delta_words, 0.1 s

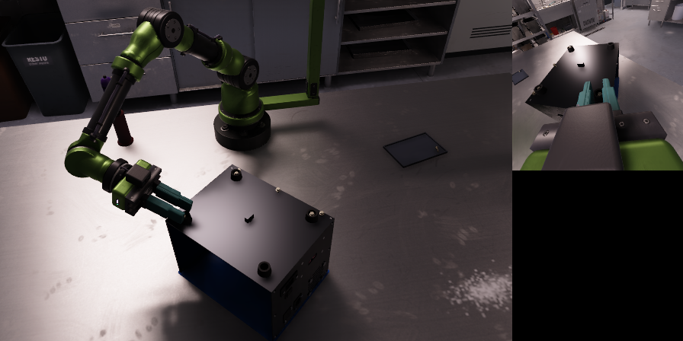R -166 617 548, 88 30 -37, -39 0 -92, 21. Camera 1587, -3 69 72, 100 4 0

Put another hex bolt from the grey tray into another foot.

R right 2 down 1 near 1 close 3
